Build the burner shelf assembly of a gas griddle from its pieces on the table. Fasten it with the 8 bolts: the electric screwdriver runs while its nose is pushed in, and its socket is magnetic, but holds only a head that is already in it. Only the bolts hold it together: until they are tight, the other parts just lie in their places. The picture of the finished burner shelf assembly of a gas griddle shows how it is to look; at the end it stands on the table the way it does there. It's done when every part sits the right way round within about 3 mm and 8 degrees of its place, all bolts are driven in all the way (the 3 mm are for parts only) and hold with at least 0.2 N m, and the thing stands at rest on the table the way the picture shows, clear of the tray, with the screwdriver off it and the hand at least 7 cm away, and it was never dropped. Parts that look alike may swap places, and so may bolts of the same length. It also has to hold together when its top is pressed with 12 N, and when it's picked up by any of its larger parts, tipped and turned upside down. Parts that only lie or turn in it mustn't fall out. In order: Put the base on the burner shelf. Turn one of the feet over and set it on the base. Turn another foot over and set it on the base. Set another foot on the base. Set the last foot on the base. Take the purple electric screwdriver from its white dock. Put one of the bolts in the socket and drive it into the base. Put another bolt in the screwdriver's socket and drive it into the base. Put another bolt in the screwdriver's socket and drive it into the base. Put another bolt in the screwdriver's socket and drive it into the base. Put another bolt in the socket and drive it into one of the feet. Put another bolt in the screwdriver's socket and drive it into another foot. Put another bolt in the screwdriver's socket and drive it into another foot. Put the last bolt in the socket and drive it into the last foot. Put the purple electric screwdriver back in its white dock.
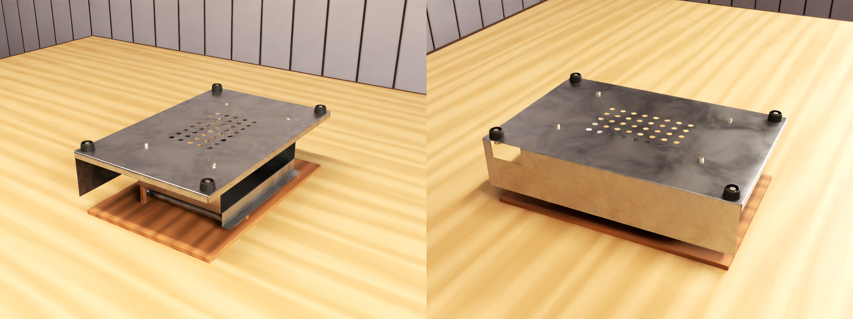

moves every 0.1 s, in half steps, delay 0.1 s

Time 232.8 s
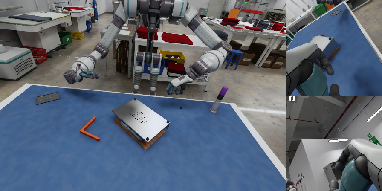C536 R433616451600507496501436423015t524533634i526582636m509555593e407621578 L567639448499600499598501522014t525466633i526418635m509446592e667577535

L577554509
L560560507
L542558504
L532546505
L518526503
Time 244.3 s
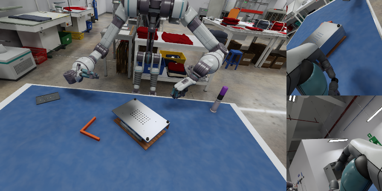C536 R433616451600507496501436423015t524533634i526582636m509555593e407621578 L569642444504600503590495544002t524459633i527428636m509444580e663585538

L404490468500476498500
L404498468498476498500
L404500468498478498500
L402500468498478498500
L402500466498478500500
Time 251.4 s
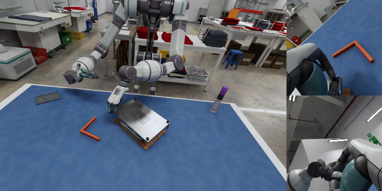C536 R433616451600507496501436423015t524533634i526582636m509555593e407621578 L466651407500600500537500593001t525459634i527429636m509444580e568605502

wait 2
Lt500498499i500502499
Lt500499500i500501500
Lt500501500i500499500
hold
Lt500501500i500499500
Lt500502500i500498500
Lt500505500i499496500
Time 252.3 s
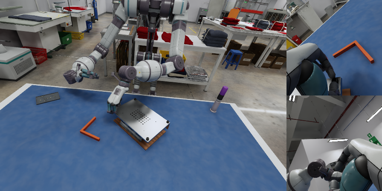C536 R433616451600507496501436423015t524533634i526582636m509555593e407621578 L466651408500600500536500593003t525460634i527428636m509444580e567605502

Lt500508500i499491500m500501505
Lt500506500m500500507
Lt500502499m500500507
Li500498499m500500507
Lt500499500
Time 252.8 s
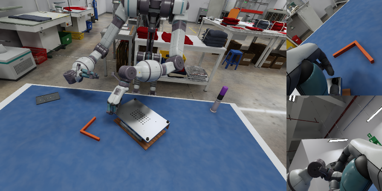C536 R433616451600507496501436423015t524533634i526582636m509555593e407621578 L466651407500600500536500593015t524467633i526418636m509445588e567605502

Lm499501504
hold
Lm500500501
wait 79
R500494500 L502492500
R500490500 L502482500
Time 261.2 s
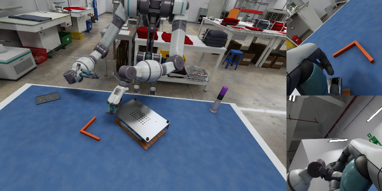C536 R433616451600507496501436423015t524533634i526582636m509555593e407621578 L466651408500600500536500593014t524466634i526418635m509446593e567605502

R500484500 L500468498e508488489
R500482500 L500454500
R500480500 L500434500
R500478502 L500416500
R500476502 L500406500
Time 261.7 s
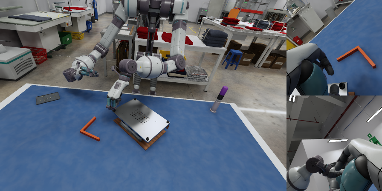C536 R433612451600507496501436423015t524533634i526582636m509555593e406620578 L467638407500600500536500593014t524466634i526418635m509446593e569602500

R500478500 L500406502
R500480500 L500406500e498468471
R500478500 L500406500
R500478500 L500412498
R500482500 L498422502
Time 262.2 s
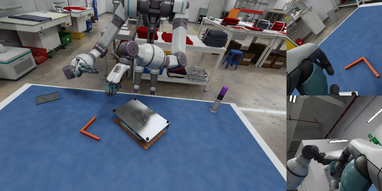C536 R433606451600507496501436423015t524533634i526582636m509555593e404619579 L467616408500600499536501593014t524466634i526418635m509446593e569595493

R500486500 L500438500
R500488500 L500454500
L498476498
hold
L500502500
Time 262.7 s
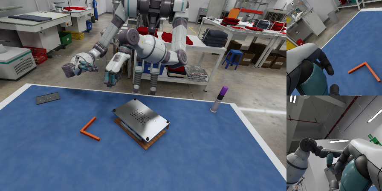C536 R433603451600507496501436423015t524533634i526582636m509555593e404619580 L467601408500600500536500593014t524466634i526418635m509446593e567590489

hold
hold
hold
B499499504
B496497515
B491493530
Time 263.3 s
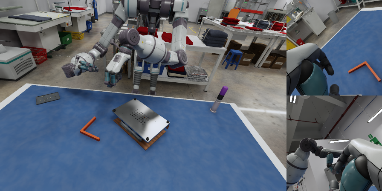C536 R434603451600507496502436423015t524533634i526582636m509555593e404619579 L468602407500600500536500593014t524466634i526418635m509446593e567590490

B487489545
B484486557
B481484567
B480483573
B479482576
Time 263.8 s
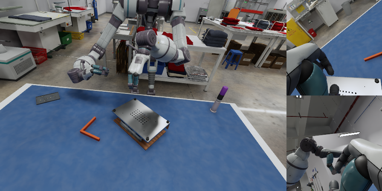C536 R456603444599507516516436425015t524533634i526582636m509555593e402619566 L497602408500600500517500599014t524466634i526418635m509446593e578590505

B479482575
B480483570
B483485563
B486487552
B489490540
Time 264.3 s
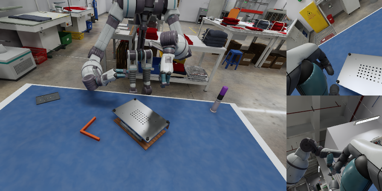C536 R486603443591507540535436432015t524533634i526582636m509555593e403619547 L535601418500600500492500600014t524466634i526418635m509446593e589590533

B493494525
hold
hold
hold
hold
